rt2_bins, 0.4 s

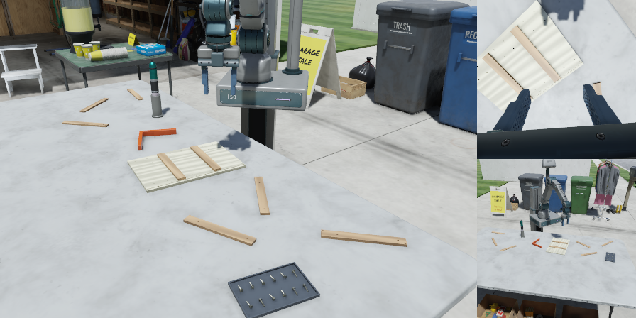R 545 -26 235, -1 0 -100, -10 100 0, 67. Base. Camera 1607 221 556, -88 -16 -44, -18 98 0

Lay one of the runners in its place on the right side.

0 170 166 81 128 128 136 121 128 128 128
